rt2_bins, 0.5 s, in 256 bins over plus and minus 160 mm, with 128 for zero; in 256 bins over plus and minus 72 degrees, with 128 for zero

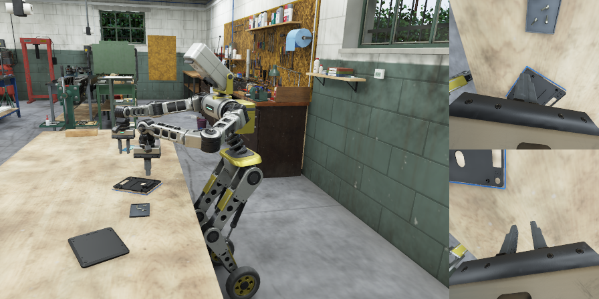R 547 -99 883, 0 0 -100, 94 -34 0, 27. L 489 240 873, 0 0 -100, 94 -35 0, 0. Base. Camera 745 1672 1395, -38 -88 -28, -92 39 2

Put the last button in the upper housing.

0 129 38 130 128 128 128 192 128 128 128 128 128 128 254 128 128 128
